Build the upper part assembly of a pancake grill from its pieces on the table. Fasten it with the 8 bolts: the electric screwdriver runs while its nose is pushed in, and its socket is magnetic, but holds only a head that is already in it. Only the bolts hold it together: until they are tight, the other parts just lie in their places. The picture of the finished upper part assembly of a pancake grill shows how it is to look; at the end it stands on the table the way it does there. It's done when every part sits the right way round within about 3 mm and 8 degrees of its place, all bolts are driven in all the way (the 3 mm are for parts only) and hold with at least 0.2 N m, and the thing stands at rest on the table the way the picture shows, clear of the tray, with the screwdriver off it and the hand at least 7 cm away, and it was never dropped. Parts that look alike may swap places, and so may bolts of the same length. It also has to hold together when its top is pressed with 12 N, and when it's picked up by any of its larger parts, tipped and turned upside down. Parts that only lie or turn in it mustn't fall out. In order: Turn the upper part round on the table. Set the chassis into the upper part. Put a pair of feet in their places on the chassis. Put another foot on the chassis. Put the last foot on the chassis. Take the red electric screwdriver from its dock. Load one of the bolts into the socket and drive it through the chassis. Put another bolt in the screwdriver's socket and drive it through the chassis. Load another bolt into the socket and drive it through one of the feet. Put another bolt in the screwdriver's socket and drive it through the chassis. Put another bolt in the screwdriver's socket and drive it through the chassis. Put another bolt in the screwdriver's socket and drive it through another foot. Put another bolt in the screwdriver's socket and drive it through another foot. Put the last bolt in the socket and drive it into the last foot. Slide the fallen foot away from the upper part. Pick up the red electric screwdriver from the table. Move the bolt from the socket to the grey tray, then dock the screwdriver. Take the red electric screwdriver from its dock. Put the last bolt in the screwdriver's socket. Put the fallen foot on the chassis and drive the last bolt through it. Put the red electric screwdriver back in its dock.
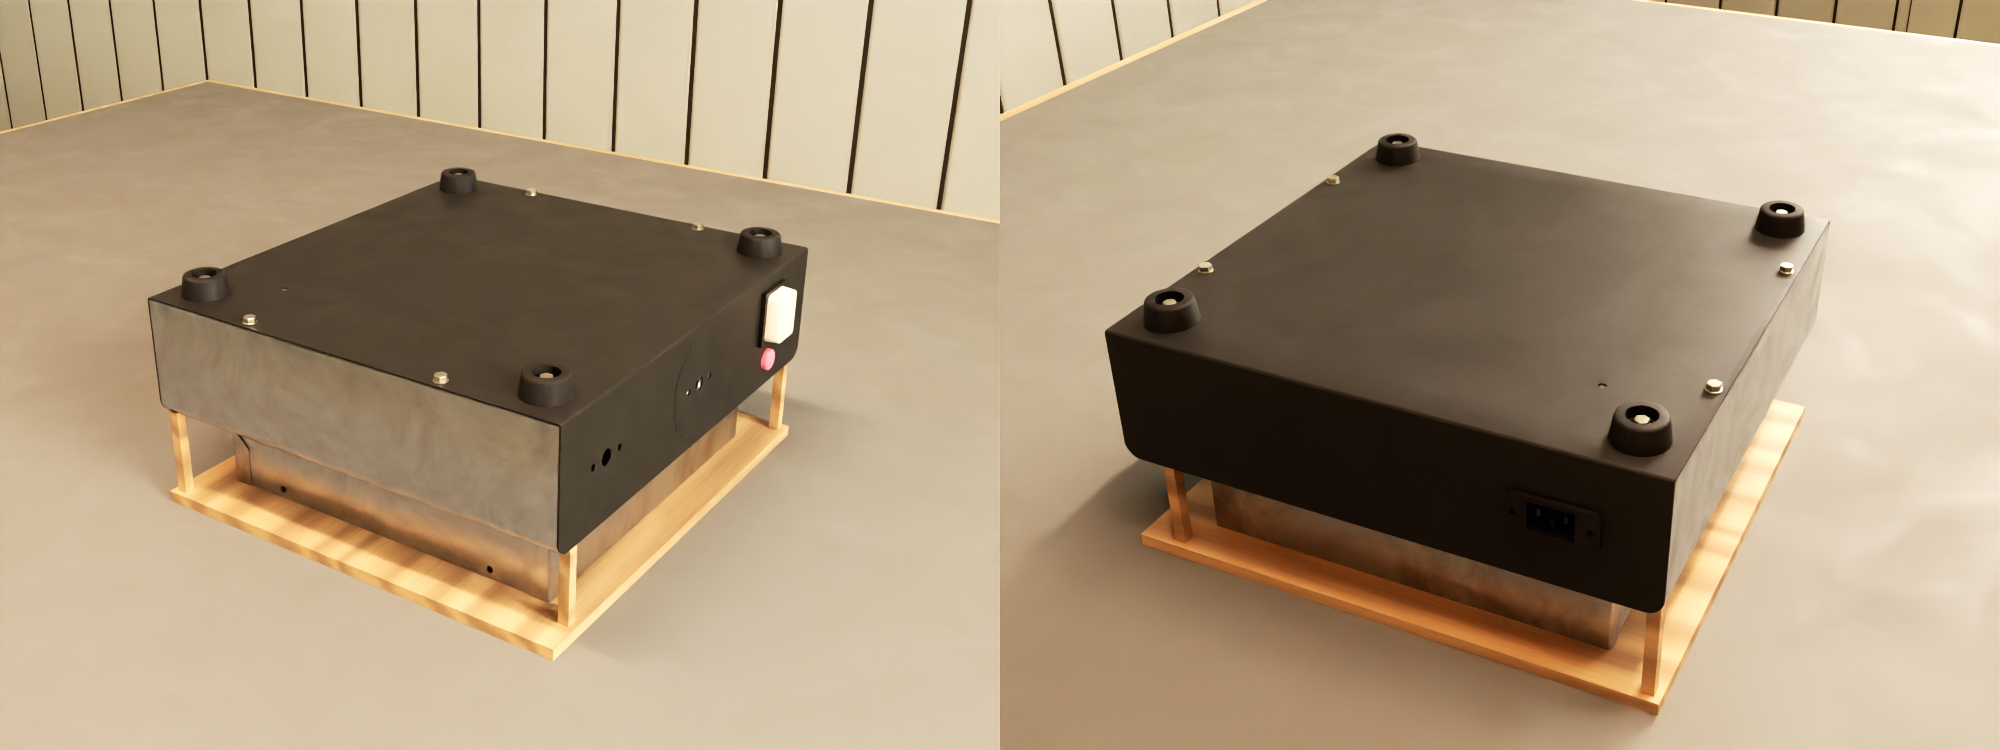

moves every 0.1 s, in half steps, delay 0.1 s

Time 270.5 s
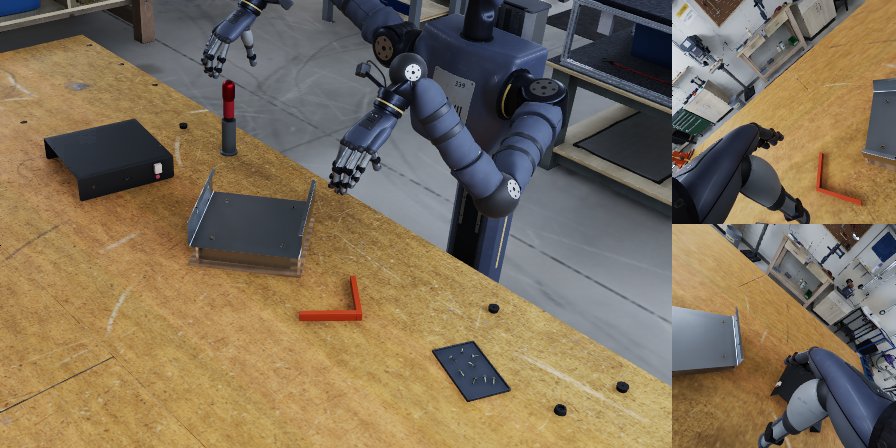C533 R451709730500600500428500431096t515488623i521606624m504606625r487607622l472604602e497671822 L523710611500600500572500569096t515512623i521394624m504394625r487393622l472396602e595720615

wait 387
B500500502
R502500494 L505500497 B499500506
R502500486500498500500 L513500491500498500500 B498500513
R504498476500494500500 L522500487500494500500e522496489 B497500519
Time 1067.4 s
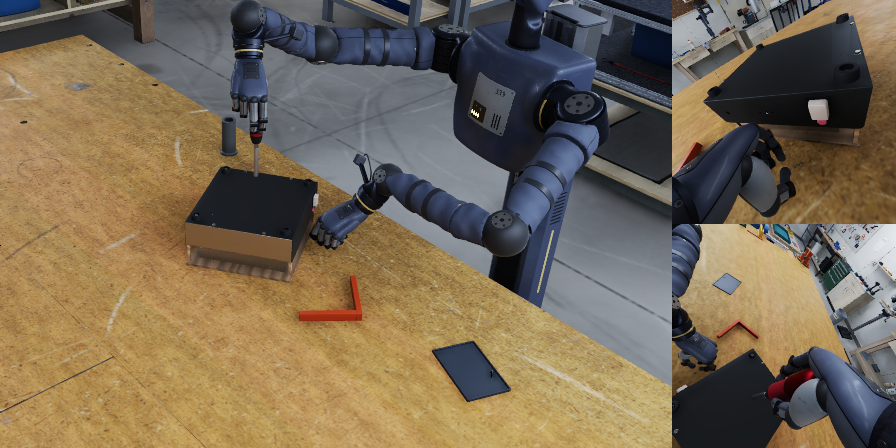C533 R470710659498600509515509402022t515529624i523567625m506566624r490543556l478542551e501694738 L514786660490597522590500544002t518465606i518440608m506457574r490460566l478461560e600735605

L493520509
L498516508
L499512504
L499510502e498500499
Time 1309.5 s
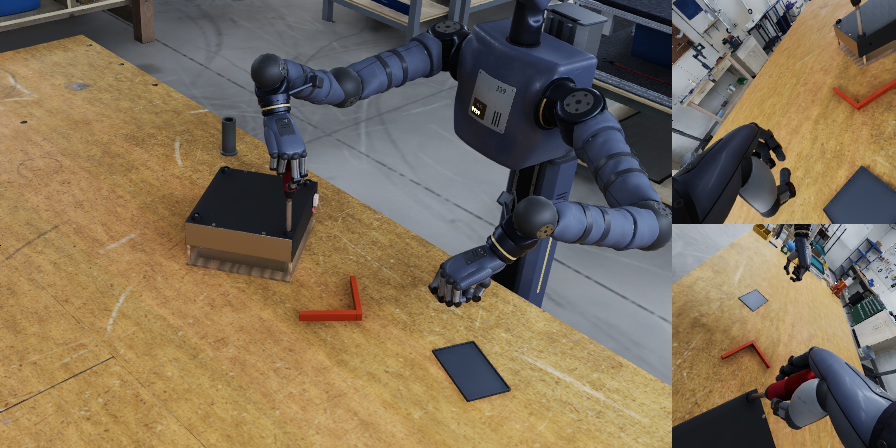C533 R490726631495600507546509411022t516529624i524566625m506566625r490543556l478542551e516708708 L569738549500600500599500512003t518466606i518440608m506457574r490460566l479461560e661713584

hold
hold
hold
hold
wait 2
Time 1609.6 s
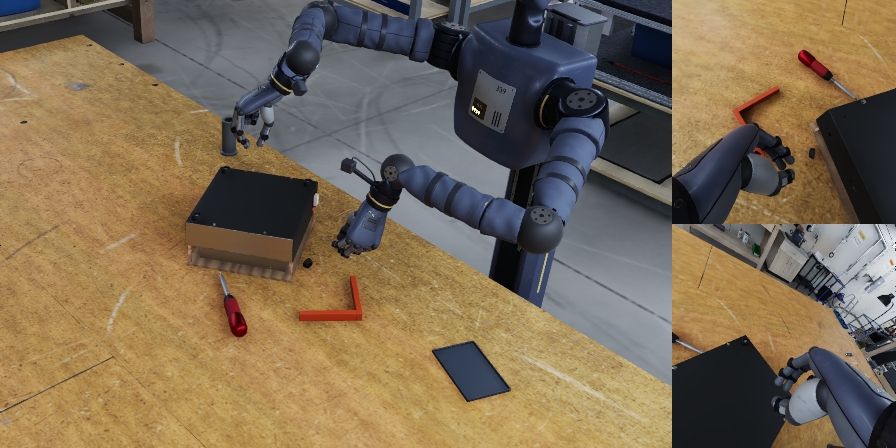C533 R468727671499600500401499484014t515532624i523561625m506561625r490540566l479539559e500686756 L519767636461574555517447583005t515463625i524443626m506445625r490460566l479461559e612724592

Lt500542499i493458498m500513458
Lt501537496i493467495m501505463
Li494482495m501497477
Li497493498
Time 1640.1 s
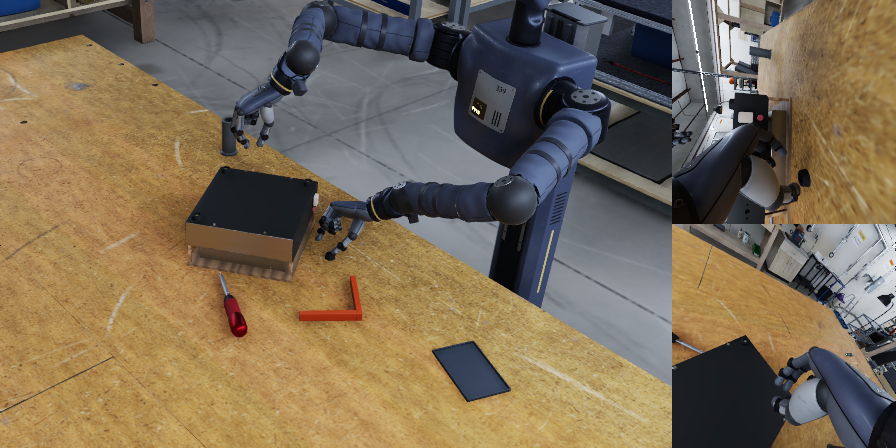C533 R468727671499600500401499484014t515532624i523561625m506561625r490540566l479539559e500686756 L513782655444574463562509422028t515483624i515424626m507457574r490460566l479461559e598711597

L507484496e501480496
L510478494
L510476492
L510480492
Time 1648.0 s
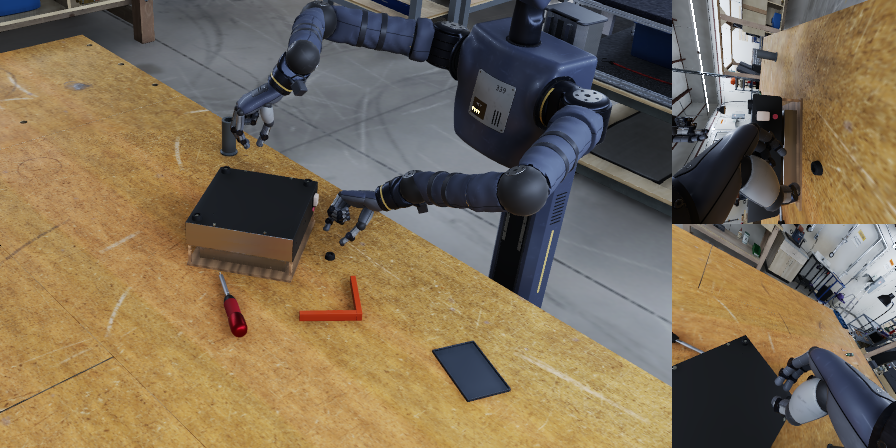C533 R468727671499600500401499484014t515532624i523561625m506561625r490540566l479539559e500686756 L518773653444574463562509422028t515483624i515424626m507457574r490460566l479461559e601703594

L534462491501498498500
L538456483505494495500
L536450475508488494500
L535446464513482491500e545444481
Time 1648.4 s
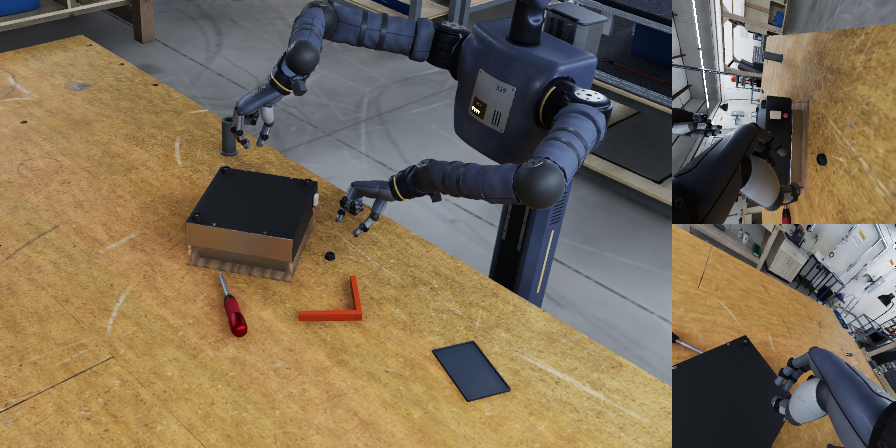C533 R468727671499600500401499484014t515532624i523561625m506561625r490540566l479539559e500686756 L525764651446576464565510424028t515483624i515424626m507457574r490460566l479461559e607697590

L532446453518478488500
L530446444521476485500
L531446440521474483500
L531446440521474483500
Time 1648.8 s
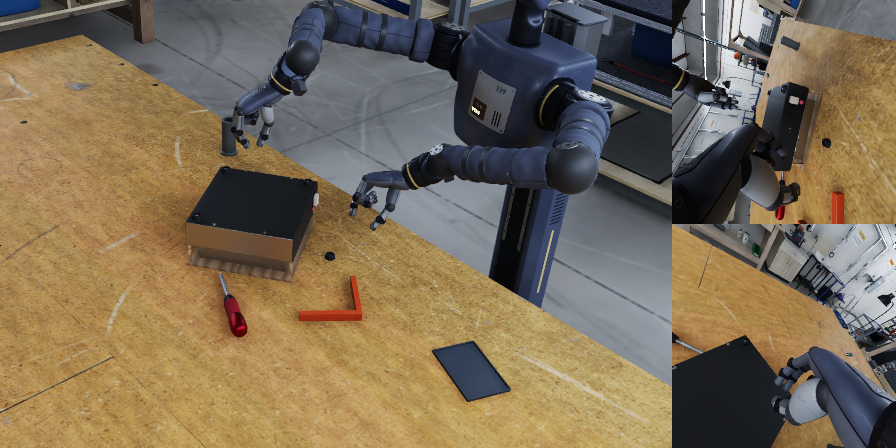C533 R468727671499600500401499484014t515532624i523561625m506561625r490540566l479539559e500686756 L532753640459585467577512438028t515483624i515424626m507457574r490460566l479461559e619686586

L529446440521474485500
L527446439521472485500e563444503
L527444439521472485500
L529442440523472485500e565476499
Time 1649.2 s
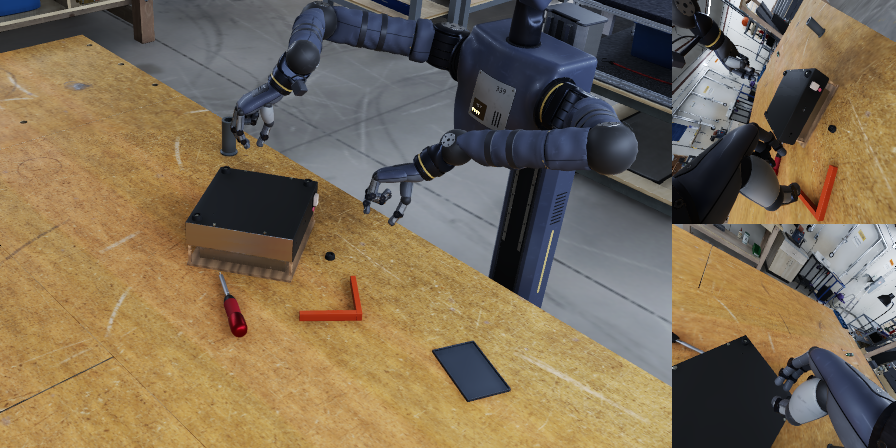C533 R468727671499600500401499484014t515532624i523561625m506561625r490540566l479539559e500686756 L539742627475593474589512457028t515483624i515424626m507457574r490460566l479461559e633674585

L532444438523474484500
L532446436521474483500
L532446438521474483500
L528448443521474485500
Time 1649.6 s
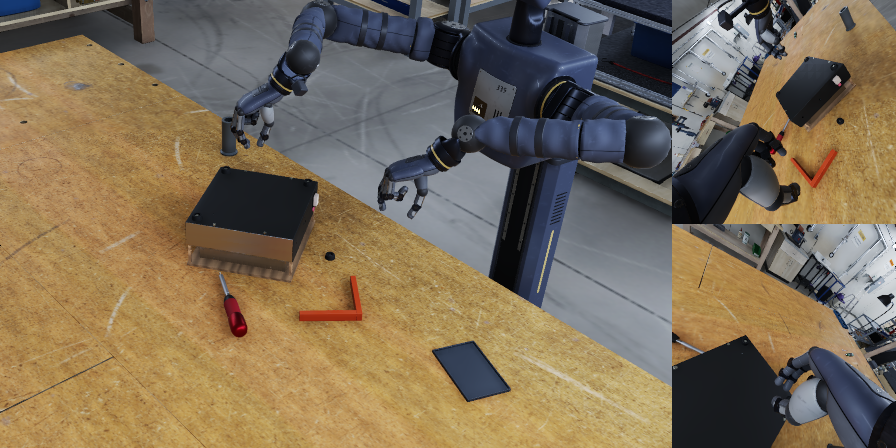C533 R468727671499600501401499484014t515532624i523561625m506561625r490540566l479539559e500686756 L547730614489599487597507477028t515483624i515424626m507457574r490460566l479461559e647670585

L525456453518478486500
L520466464513484489500
L515478475510488492500
L508488486505492495500
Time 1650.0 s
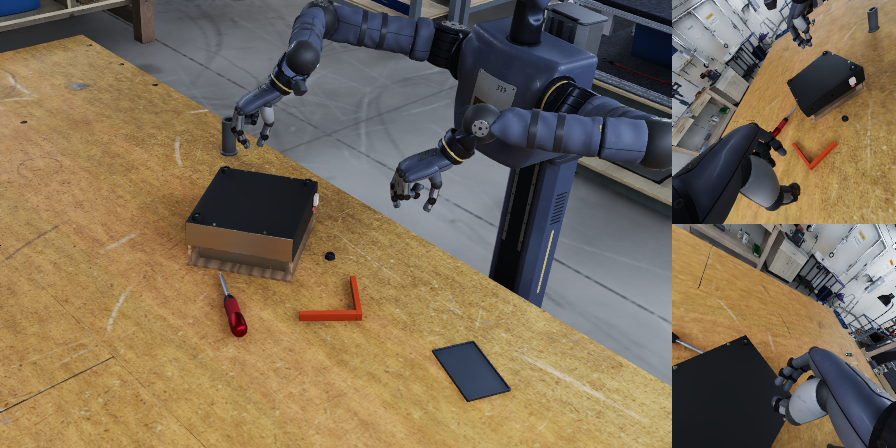C533 R468727671499600500401499484014t515532624i523561625m506561625r490540566l479539559e500686756 L552721606499600499600501491028t515483624i515424626m507457574r490460566l479461559e654670585

L502494492
hold
hold
hold
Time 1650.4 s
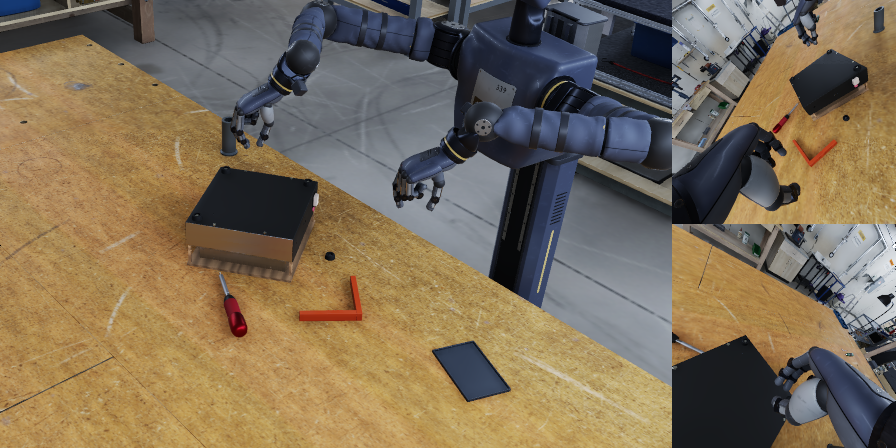C533 R468727671499600500401499484014t515532624i523561625m506561625r490540566l479539559e500686756 L553720604500600500600500494028t515483624i515424626m507457574r490460566l479461559e655671586

hold
Lt500504501i500495501
Lt500513501i499485501
Lt500523500i500476499
Lt500524498i500477497
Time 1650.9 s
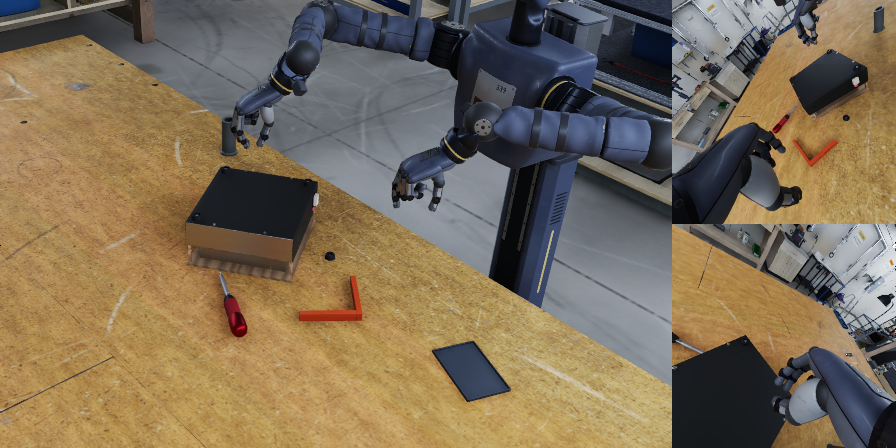C533 R468727671499600500401499484014t515532624i523561625m506561625r490540566l479539559e500686756 L553720604501600500600500494041t515491625i515413627m507457574r490460566l479461559e655671586

Lt500517497
hold
hold
hold
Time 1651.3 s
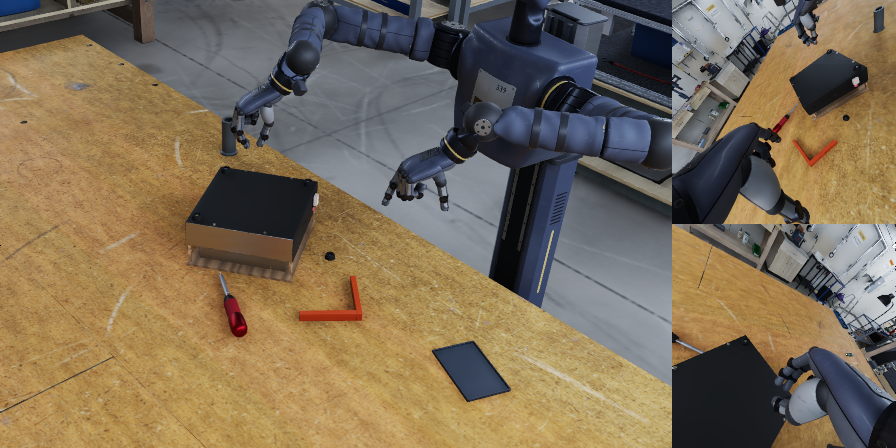C533 R468727671499600500401499484014t515532624i523561625m506561625r490540566l479539559e500686756 L553720604500600500600500494071t515512623i515395624m507457574r490460566l479461559e655671586

Lt500497501i500504501
Lt500485501i500515501
Lt500483498i500517497
Lt500486495i500514493
Lt500489488i501513483
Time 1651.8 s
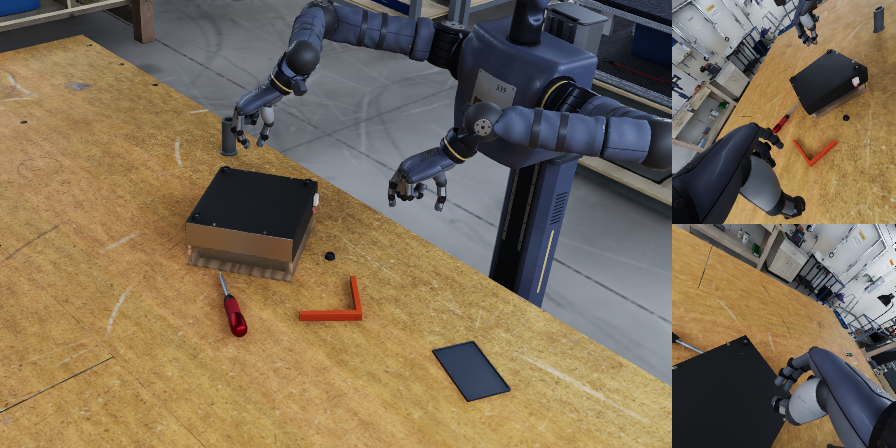C533 R468727671499600500401499484014t515532624i523561625m506561625r490540566l479539559e500686756 L553720604500600500600500494047t515496623i515412623m507457574r490460566l479461559e655671586

Lt501489485i501511486
Lt501488488i501510491
Lt501487493i501510498
Lt501490498i501512500
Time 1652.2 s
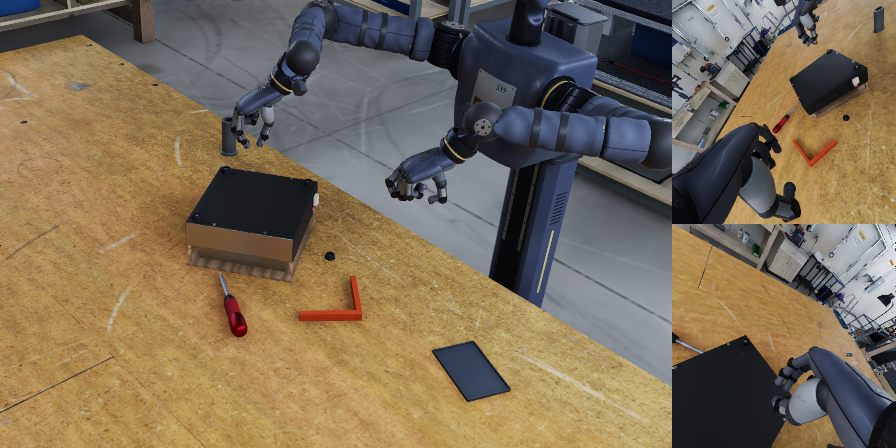C533 R468727671499600500401499484014t515532624i523561625m506561625r490540566l479539559e500686756 L553720604500600500600500494026t516482608i516426608m507457574r490460566l479461559e655671586

Lt501490499i501512500
Li501505500
Lt501495500i501505500
Lt500495500
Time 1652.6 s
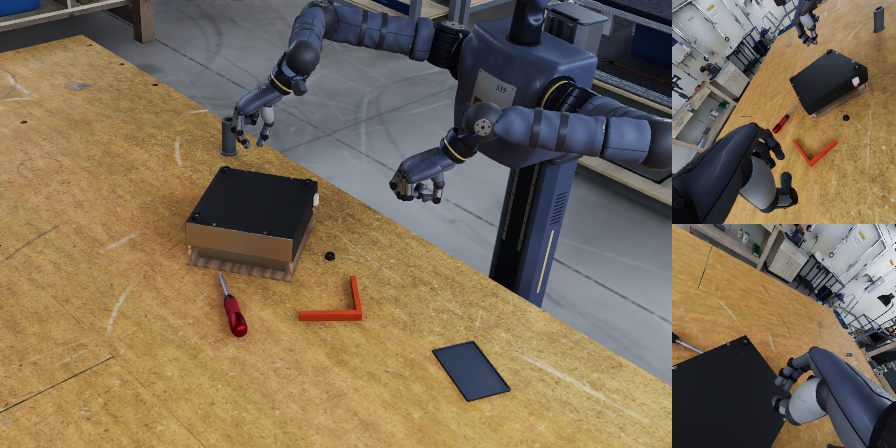C533 R468727671499600500401499484014t515532624i523561625m506561625r490540566l479539559e500686756 L553720604500600500600500494009t517471606i518437608m507457574r490460566l479461559e655671586

Lt500501500i500504499
Lt501495497i502510495m500500497r500500497l500500498
Lt502488493i503515491l501500497
Lt502486493m500500497r500500497
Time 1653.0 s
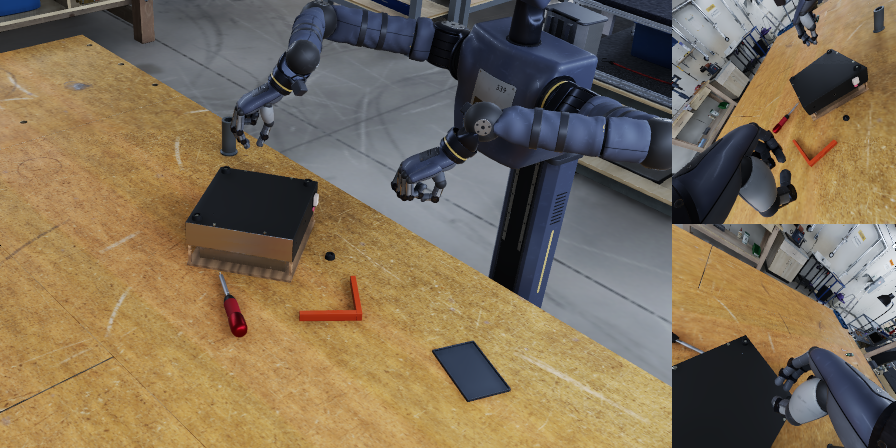C533 R468727671499600500401499484014t515532624i523561625m506561625r490540566l479539559e500686756 L553720604500600500600500494001t518467605i519445605m507457573r490460565l478461558e655671586

Lt499505503i498492505m500500499r501500500l501500500
Lt499504503m500500502r500500502l500500502
hold
Lt500501501r500500502l500500502
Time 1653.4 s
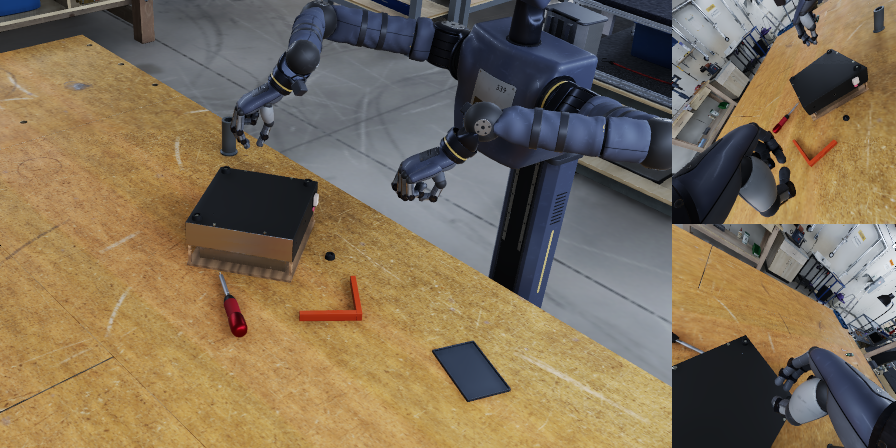C533 R468727671499600500401499484014t515532624i523561625m506561625r490540566l479539559e500686756 L553720604500600500600500494001t518466605i518442608m507457572r490460565l479461558e655671586

Lt500500501i500499500m500500502l500500501
hold
hold
hold
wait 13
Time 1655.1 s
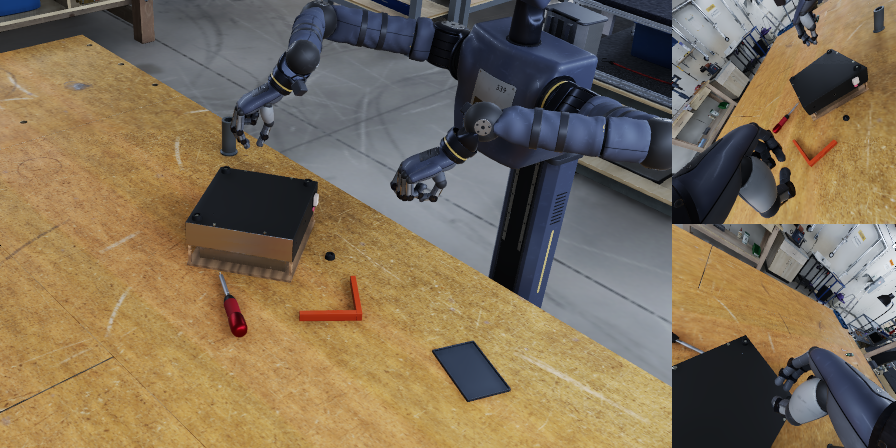C533 R468727671499600500401499484014t515532624i523561625m506561625r490540566l479539559e500686756 L553720604500600500600500494002t518466606i518440608m507457575r490460566l479461559e655671586

hold
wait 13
Rt500495501i501507502m500503501r500500501
Rt499482503i500521504m500514503r500497511l501498505
Rt500470502i499531502m499530503r498512541l501500526
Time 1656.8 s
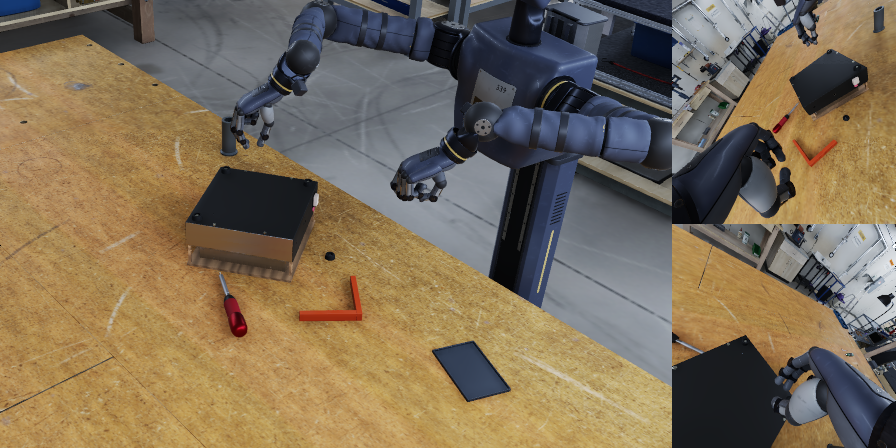C533 R468727671499600500401499484019t515530625i524565627m506563626r490540567l479539559e500686756 L553720604500600500600500494002t518466606i518440608m507457575r490460566l479461559e655671586

Rt500463498i498533498m498533501r497546554l497524546
Rt501472496i497524495m498530497r497565541l492559539
Rr499553515l492562516
Rm499509498r501522500l497538498
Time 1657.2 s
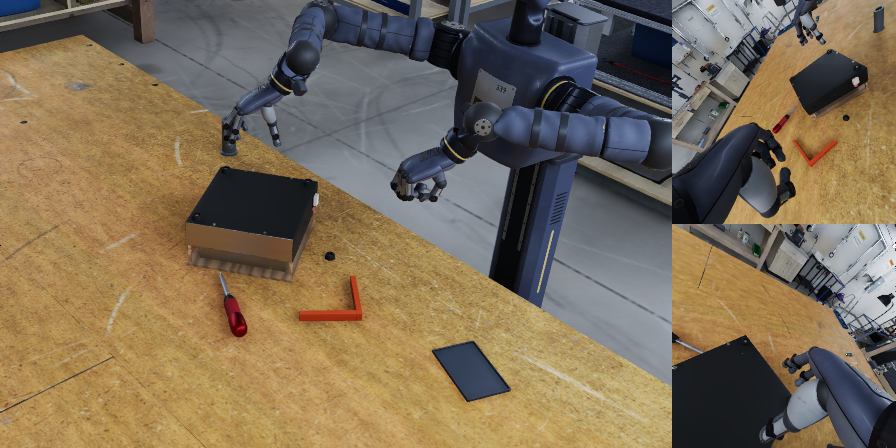C533 R468727671499600500401499484094t515492624i521601626m504601627r487590624l474577610e500686756 L553720604500600500600500494002t518466606i518440608m507457575r490460566l479461559e655671586

Rr500510498l500513495
hold
Rl500503499 L502500501 B500500503
R503500490500498500500 L507500496500498500500 B500500512
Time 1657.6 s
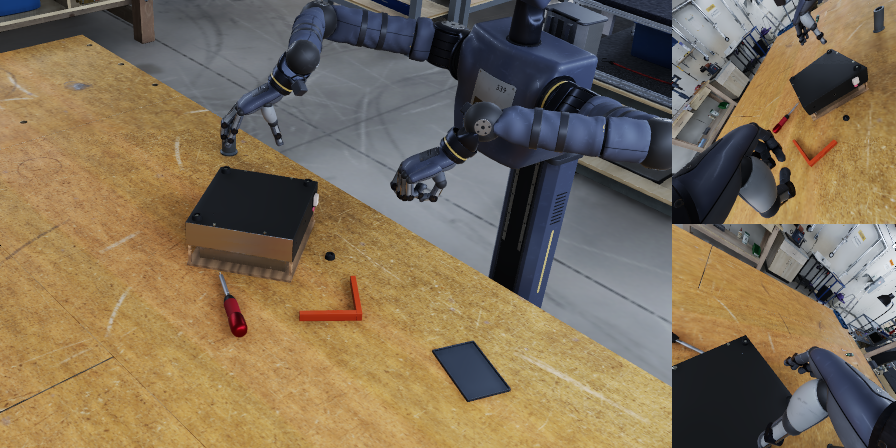C533 R468727671499600500401499484096t515488623i521604625m504606626r487606622l472601604e500686756 L553720604500600500600500494002t518466606i518440608m507457575r490460566l479461559e655671586

R510500470500494500500 L523500485500494500500 B500500527
R522500444500490500500l500502499 L542500474500490500500 B500500542
R532498430500488500500 L554500469502488501500 B500500554
R533496434500488500500 L555500474501488502500 B500500564
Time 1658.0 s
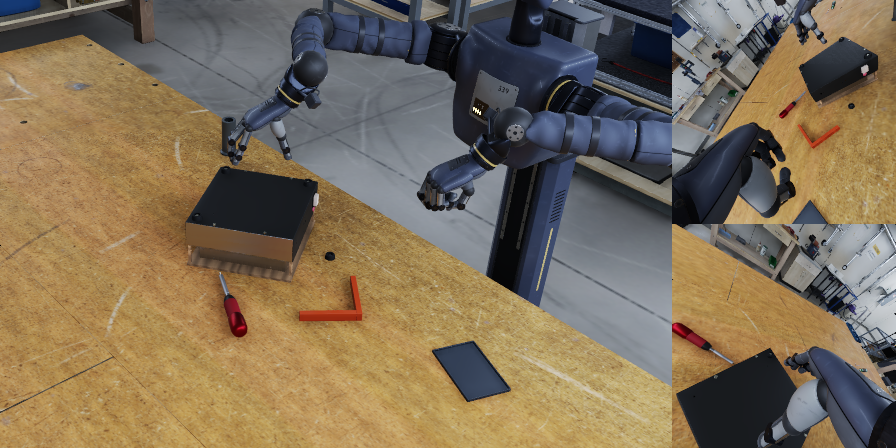C533 R476727649500600500405500470096t515488623i521604625m504606626r487607622l472604603e498686742 L570720595501600500600499508002t518466606i518440608m507457575r490460566l479461559e669673588

R529498448499490502500e512494456 L547500482500490500500 B500500570
R525500463499492502500 L536498491498494499500 B500500573
R517498478500494500500 L522498496498496499500 B500500573
L511498499 B500500571
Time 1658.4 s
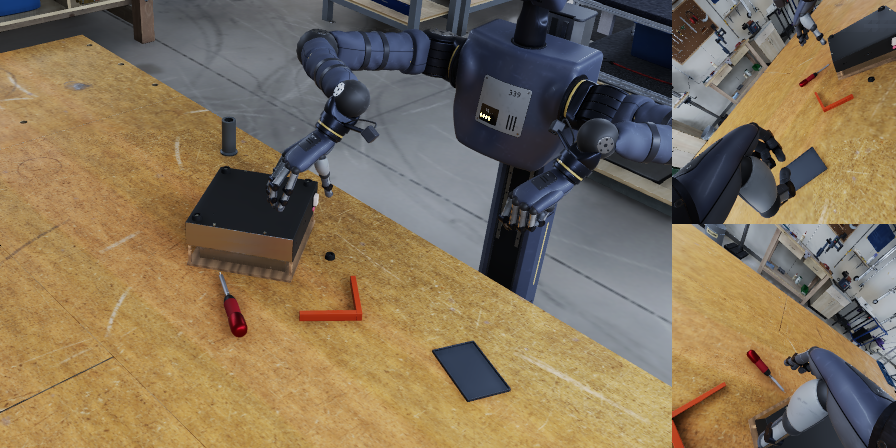C533 R502727610499600500417500445096t515488623i521604625m504606626r487607622l472605602e500685706 L607720584500600500594500535002t518466606i518440608m507457575r490460566l479461559e704679603

R497500503 L498500501 B500500564
R485500517498504499500 L481500503501504498500 B500500554
R469500529498508499500 L464500503501506498500 B500500542
R454500537500510500500 L451498503500510500500 B500500528
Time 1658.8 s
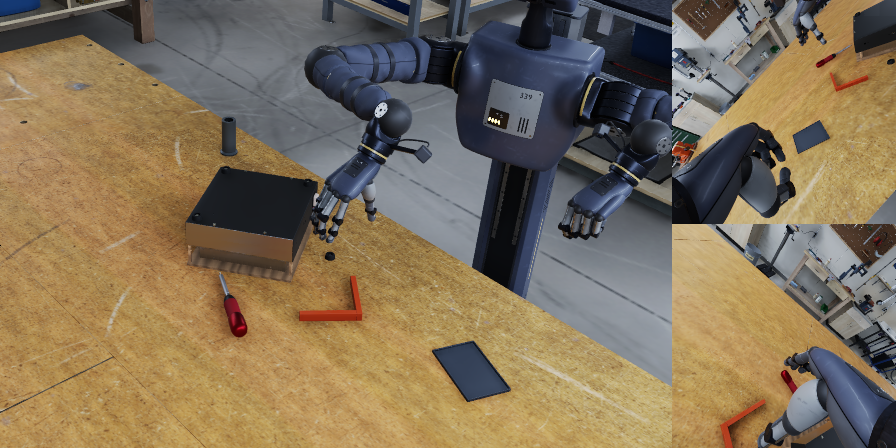C533 R522727590499600500427500431096t515488623i521604625m504606626r487607622l472605602e505685682 L630720582500600500587500550002t518466606i518440608m507457575r490460566l479461559e725679619

R447500543500510500500 L443498503500512500500e459468476 B500500513
R444500547500512500500e468498547 L441500503500512500500
R451500543500512500500 L448498502500510500500
R469500529 L464500503500506500500
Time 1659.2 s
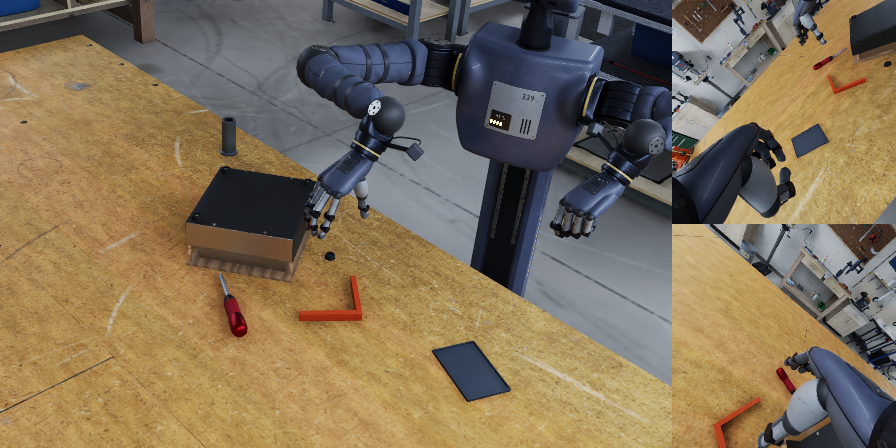C533 R516727595499600500424499435096t515488623i521604625m504606626r487607622l472605602e501686684 L623720582500600500589500546002t518466606i518440608m507457575r490460566l479461559e722673619

R486502515 L484502500
R497500503500502500500 L496500499499502502500
hold
hold
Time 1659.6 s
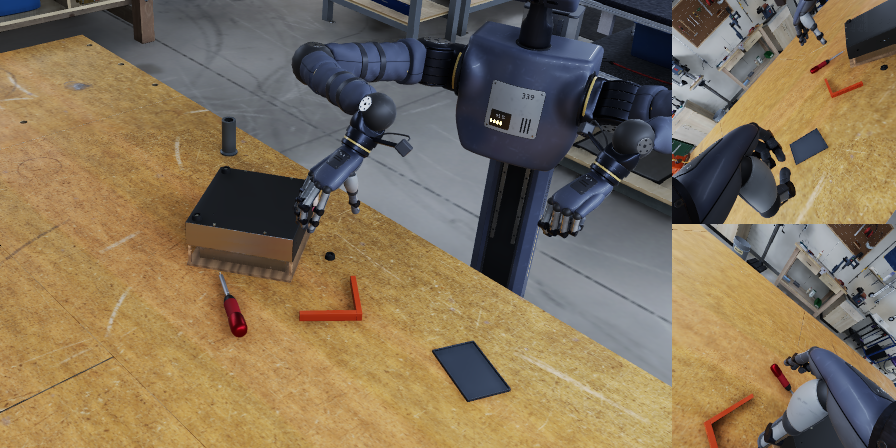C533 R513727598499600500422499437096t515488623i521604625m504606626r487607622l472605602e499686688 L620720582500600500590500544002t518466606i518440608m507457575r490460566l479461559e718670617

R499500502
hold
hold
hold
R496504499t500501501i501500500m500498500r500498500l500499501
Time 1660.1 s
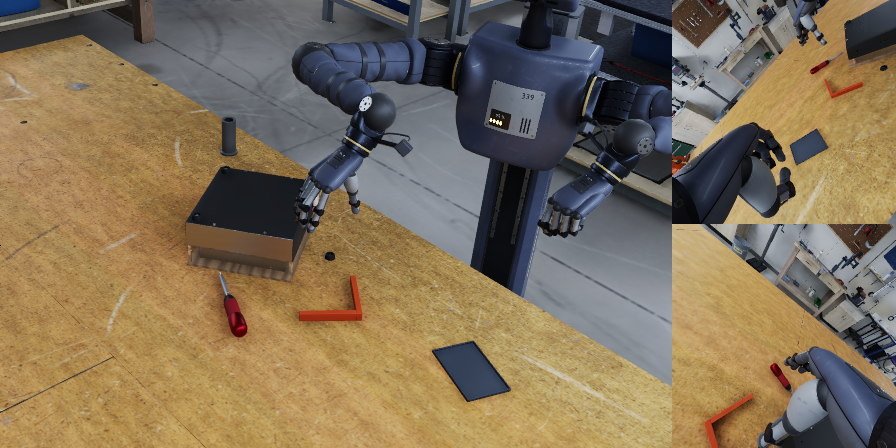C533 R513727598499600500422499437096t515488623i521604625m504606626r487607622l472605602e499686688 L620720582500600500590500544002t518466606i518440608m507457575r490460566l479461559e718671617

R487510496500502500500
R472522495500506500500t500505501i500496500m500496499r500495500l500497502
R459534491498510499500t500506501i500497500m500496500r500496500
R447546488498514499500t500513501i500492500m500488500r500489500l500492504
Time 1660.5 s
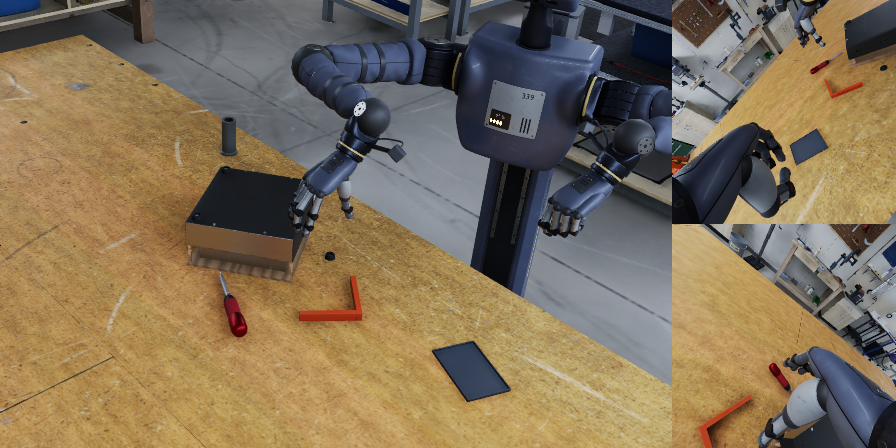C533 R509731597499600500421499439095t515491624i521599626m504602625r487603622l472602603e498687688 L620720582500600500590500544002t518466606i518440608m507457575r490460566l479461559e718671617

R435556486498516499500r500490500l500491504
R431558485496516499500t500509500i500496498m500488500r500489500l501491504
R431562487496516499500i500494499m500495500r500496500l501493503
R431562487498516499500t499503498i500498499m500495500r500496500l500494502e505524489
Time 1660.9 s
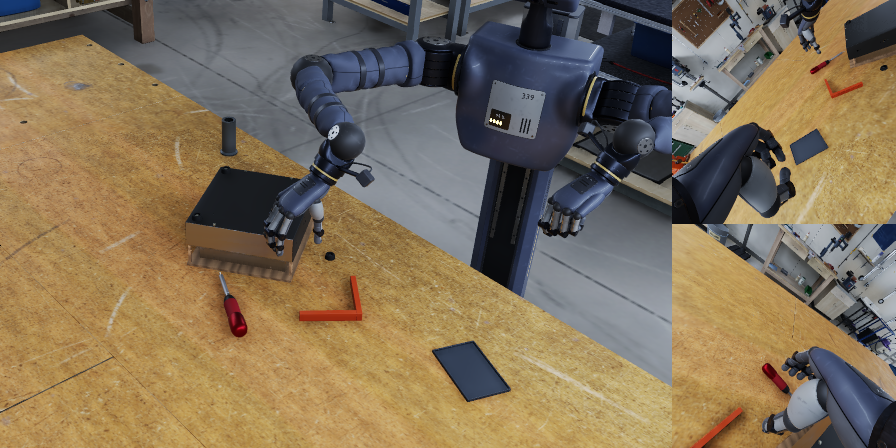C533 R495742594500600498414499449071t516504625i521592626m504590625r487591622l472593608e498693687 L620720582500600500590500544002t518466606i518440608m507457575r490460566l479461559e718671617

R431562485498518499500i500496500m500497500r500496500l500496501
R430560485498518499500t500504500m500499500
R428562484498516499500t501513500i500492500m500496499
R431558487496516499500t501522498i500488500m500493499
